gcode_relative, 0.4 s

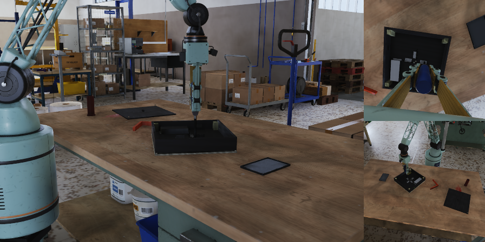R 254 -637 172, 1 -1 -100, -96 -28 -1, 31. Base. Camera -1141 -807 419, 96 15 -22, 16 -99 0

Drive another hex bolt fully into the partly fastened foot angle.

G91 G1 X41.9 Y15.2 Z5.1 A0.0 B0.0 C0.0 S21.0
